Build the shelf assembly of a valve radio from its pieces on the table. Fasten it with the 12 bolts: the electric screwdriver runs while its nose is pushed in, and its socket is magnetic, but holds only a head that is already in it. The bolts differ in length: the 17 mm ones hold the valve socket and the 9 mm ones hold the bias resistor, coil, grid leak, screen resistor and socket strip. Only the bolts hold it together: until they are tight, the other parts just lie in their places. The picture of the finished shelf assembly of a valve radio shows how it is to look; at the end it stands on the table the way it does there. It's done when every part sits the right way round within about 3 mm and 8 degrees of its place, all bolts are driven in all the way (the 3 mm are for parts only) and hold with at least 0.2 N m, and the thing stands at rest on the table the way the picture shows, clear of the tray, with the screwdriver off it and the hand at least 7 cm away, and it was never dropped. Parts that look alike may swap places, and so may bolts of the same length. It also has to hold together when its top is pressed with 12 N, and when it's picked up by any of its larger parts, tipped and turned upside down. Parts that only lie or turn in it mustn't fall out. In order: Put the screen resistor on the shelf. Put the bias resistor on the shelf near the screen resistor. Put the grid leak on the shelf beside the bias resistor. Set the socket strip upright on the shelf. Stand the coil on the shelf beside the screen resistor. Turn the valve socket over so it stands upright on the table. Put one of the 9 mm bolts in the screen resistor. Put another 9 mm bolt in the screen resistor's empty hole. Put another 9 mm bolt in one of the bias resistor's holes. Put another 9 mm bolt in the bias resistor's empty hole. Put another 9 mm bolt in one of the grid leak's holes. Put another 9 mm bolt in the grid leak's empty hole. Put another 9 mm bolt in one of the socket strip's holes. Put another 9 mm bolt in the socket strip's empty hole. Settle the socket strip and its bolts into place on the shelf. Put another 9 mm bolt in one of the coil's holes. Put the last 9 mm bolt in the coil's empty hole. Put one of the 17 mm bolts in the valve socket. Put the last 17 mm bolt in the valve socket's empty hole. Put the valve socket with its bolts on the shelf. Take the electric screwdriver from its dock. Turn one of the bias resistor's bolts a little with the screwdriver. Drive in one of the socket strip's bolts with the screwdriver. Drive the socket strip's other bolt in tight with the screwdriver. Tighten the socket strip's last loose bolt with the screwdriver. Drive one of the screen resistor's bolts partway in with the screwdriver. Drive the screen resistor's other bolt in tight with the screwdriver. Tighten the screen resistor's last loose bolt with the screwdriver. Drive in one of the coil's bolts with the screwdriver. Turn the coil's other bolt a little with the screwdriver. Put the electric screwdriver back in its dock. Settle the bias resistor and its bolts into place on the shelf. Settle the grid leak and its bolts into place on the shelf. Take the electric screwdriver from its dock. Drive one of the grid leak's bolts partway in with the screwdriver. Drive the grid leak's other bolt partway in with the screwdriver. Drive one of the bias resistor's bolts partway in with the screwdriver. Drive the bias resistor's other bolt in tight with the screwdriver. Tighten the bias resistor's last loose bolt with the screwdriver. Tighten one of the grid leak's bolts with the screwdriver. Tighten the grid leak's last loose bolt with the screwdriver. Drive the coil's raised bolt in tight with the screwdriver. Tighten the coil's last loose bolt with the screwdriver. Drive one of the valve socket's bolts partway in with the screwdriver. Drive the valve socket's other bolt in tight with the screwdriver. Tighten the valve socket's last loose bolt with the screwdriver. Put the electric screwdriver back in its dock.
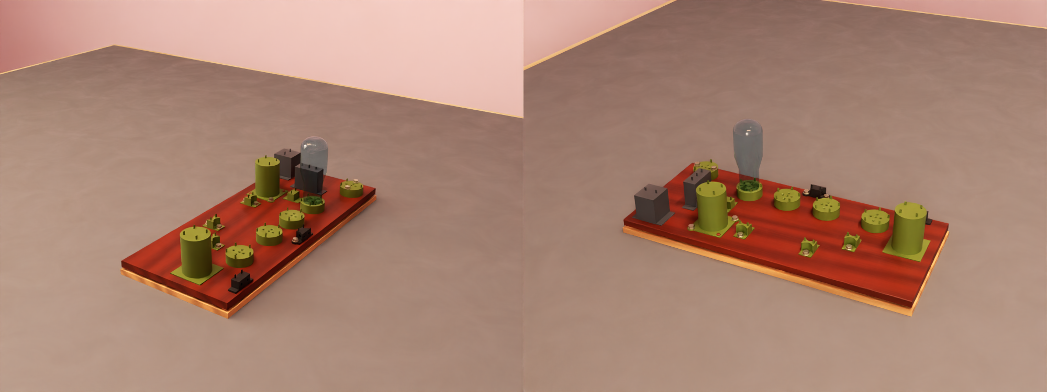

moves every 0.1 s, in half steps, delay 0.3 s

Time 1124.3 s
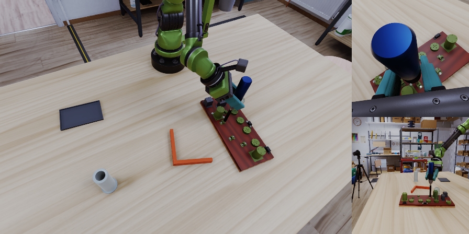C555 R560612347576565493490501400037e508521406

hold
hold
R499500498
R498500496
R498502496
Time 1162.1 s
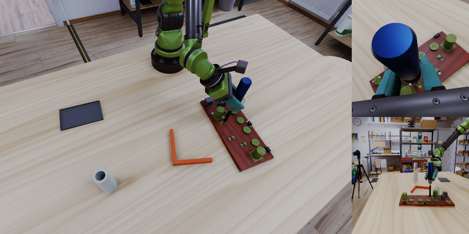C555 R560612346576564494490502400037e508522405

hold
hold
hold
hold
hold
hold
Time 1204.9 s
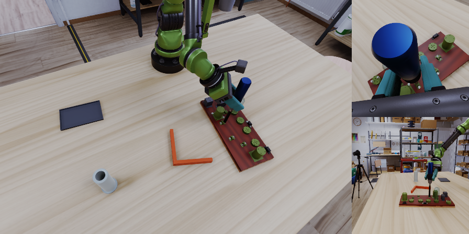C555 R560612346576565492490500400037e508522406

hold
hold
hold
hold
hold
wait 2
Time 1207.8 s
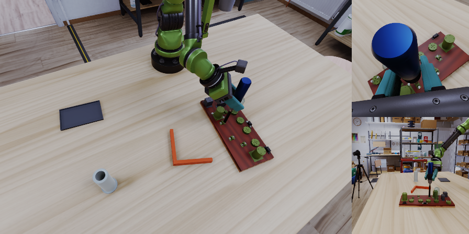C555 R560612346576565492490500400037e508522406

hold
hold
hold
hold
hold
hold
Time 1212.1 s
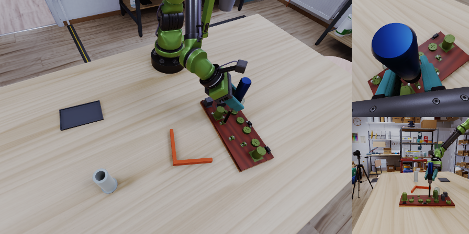C555 R560612346576565492490500400037e508522406

hold
hold
hold
R502502504
hold
hold
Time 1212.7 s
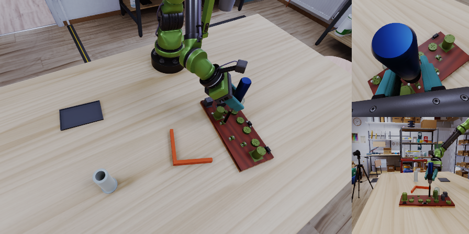C555 R560612346576565492490500400037e508522406

R500502504
hold
hold
hold
R501502502
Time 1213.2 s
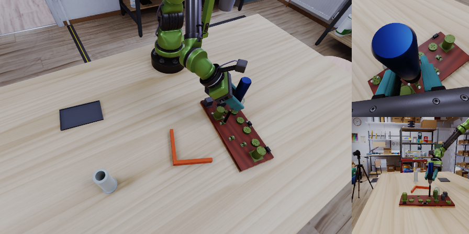C555 R560612346576565492490499400037e508521406

hold
hold
hold
hold
hold
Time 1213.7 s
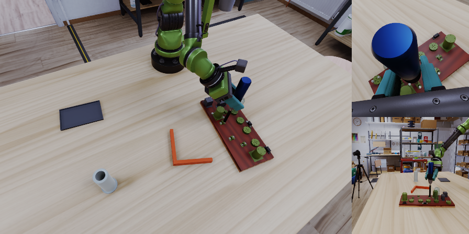C555 R560612346576565493490500400037e508521406

hold
hold
hold
hold
hold
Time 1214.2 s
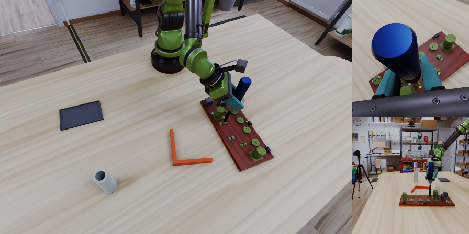C555 R560612346576565493490500400037e508521406

hold
hold
hold
hold
hold
hold
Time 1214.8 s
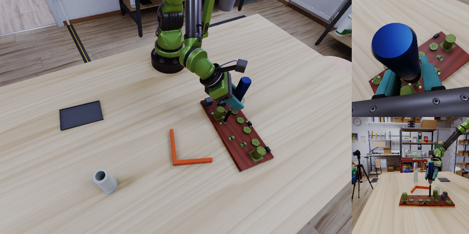C555 R560612346576565493490500400037e508521406

hold
hold
hold
hold
hold
hold
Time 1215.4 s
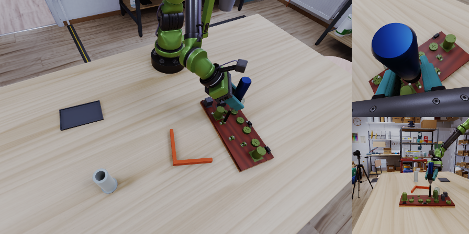C555 R560612346576565493490500400037e508521406

hold
hold
hold
hold
hold
hold
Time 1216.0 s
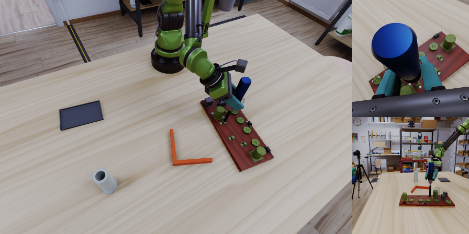C555 R560612346576565493490500400037e508521406

hold
hold
hold
hold
hold
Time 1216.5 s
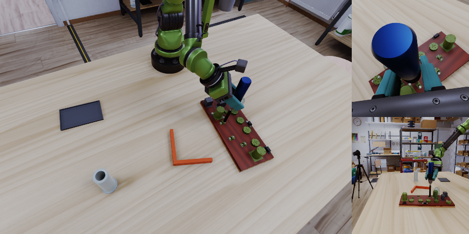C555 R560612346576565493490500400037e508521406

hold
hold
hold
hold
hold
hold
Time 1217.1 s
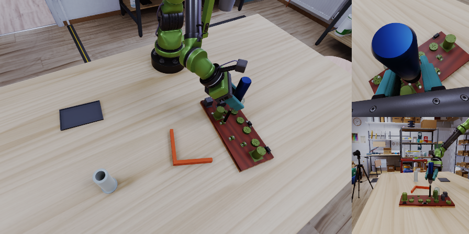C555 R560612346576565493490500400037e508521406

hold
hold
hold
hold
hold
hold
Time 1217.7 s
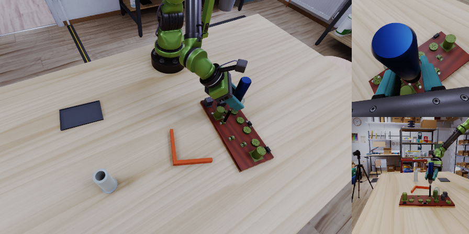C555 R560612346576565493490500400037e508521406

hold
hold
hold
hold
hold
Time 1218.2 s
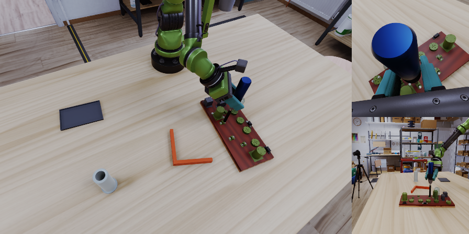C555 R560612346576565493490500400037e508521406

hold
hold
hold
hold
hold
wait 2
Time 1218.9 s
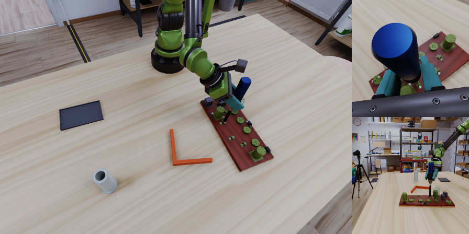C555 R560612346576565493490500400037e508521406

hold
hold
hold
hold
hold
hold
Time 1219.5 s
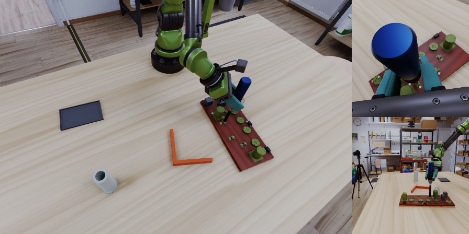C555 R560612346576565493490500400037e508521406

hold
hold
hold
hold
hold
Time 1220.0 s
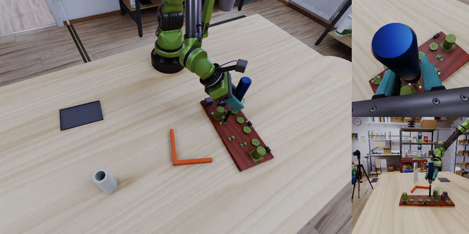C555 R560612346576565493490500400037e508521406

hold
hold
hold
hold
hold
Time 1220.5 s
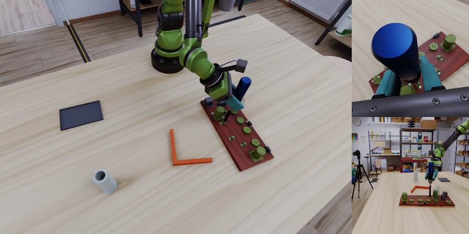C555 R560612346576565493490500400037e508521406

hold
hold
hold
hold
hold
hold
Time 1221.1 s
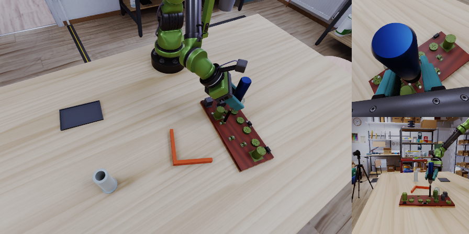C555 R560612346576565493490500400037e508521406

hold
hold
hold
hold
hold
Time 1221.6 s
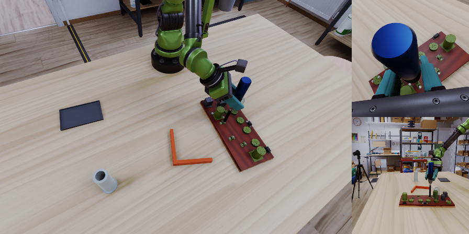C555 R560612346576565493490500400037e508521406

hold
hold
hold
hold
hold
